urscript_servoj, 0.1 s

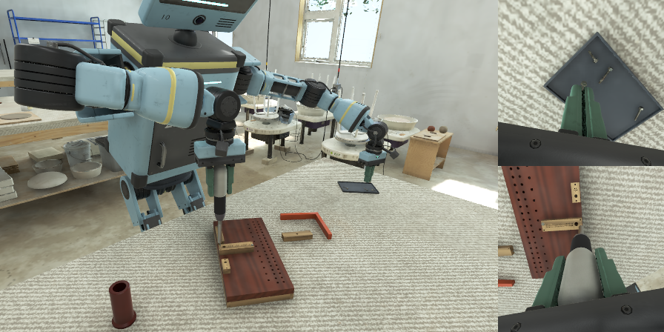R joints 124 36 -105 121 -85 78 107, 396 -129 974, 0 0 -100, -41 -91 0, 35. L joints 88 68 -91 57 -84 67 -28, 457 633 799, 0 -2 -100, -26 -96 2, 2. Torso joints 451. Base. Camera 907 -564 1303, -64 67 -37, 71 70 4
servoj([2.1595, 0.6315, -1.8350, 2.1126, -1.4854, 1.3682, 1.8756]) # right
rq_move(175) # right
servoj([1.5302, 1.1896, -1.5819, 1.0011, -1.4669, 1.1639, -0.4834]) # left
rq_move(251) # left
set_torso([0.451])
set_base([0.000, 0.000, 0.0000])

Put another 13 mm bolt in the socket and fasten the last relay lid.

servoj([2.1519, 0.6300, -1.8399, 2.1122, -1.4955, 1.3646, 1.8781]) # right
rq_move(253) # right
servoj([1.5574, 1.2497, -1.5515, 1.1437, -1.4305, 1.2252, -0.4923]) # left
rq_move(255) # left
